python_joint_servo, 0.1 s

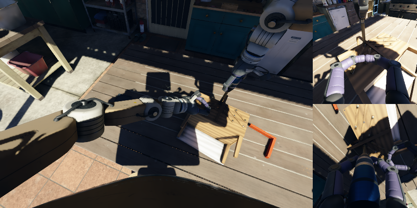R joints 110 29 -125 75 -69 22 16, 474 -321 266, 2 1 -100, -50 87 0, 22, tips 0 -20 145, 0 18 146. L joints 56 -13 -97 48 -2 1 152, 439 -239 190, 32 -87 -38, -94 -34 0, 0, tips 0 6 129, 0 -5 130. Torso joints 595. Base. Head 0 55. Camera 89 -2 693, 57 0 -82, 0 -100 0
right.servo_j([1.915, 0.498, -2.177, 1.314, -1.199, 0.385, 0.282])
right.gripper.move(0.022)
right.move_thumb(0.000, -0.020, 0.145)
right.move_index(0.000, 0.018, 0.146)
left.servo_j([0.979, -0.233, -1.700, 0.833, -0.036, 0.015, 2.659])
left.gripper.move(0.000)
left.move_thumb(0.000, 0.006, 0.129)
left.move_index(0.000, -0.005, 0.130)
torso.move(0.595)
base.move(0.000, 0.000, 0.000)
head.move(0.000, 0.959)

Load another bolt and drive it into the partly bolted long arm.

right.servo_j([1.905, 0.500, -2.177, 1.315, -1.191, 0.379, 0.283])
right.gripper.move(0.008)
right.move_thumb(0.000, 0.000, 0.135)
right.move_index(0.000, -0.012, 0.131)
left.servo_j([0.980, -0.233, -1.699, 0.832, -0.038, 0.016, 2.661])
left.move_thumb(0.000, 0.004, 0.128)
left.move_index(0.000, -0.001, 0.128)
